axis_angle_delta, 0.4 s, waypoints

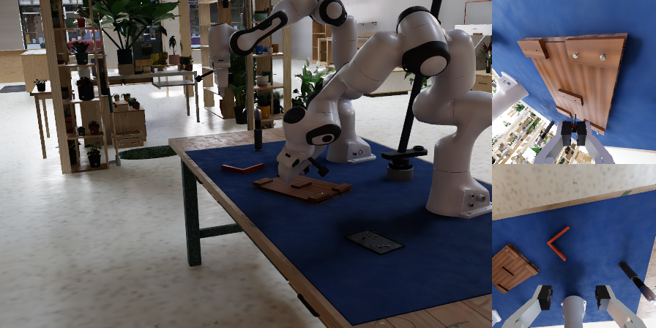R 591 -454 330, 0 0 -100, -17 -99 0, 50. L 450 89 112, -35 -49 -80, 84 21 -50, 6. Camera 1180 1678 610, -30 -92 -26, -95 32 -3

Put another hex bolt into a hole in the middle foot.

right position: 0.0 0.0 0.0; rotation: 0.00 -0.11 0.99 0.2
left position: -2.9 -7.1 -1.0; rotation: -0.35 -0.51 -0.78 29.2; gripper: 0.0
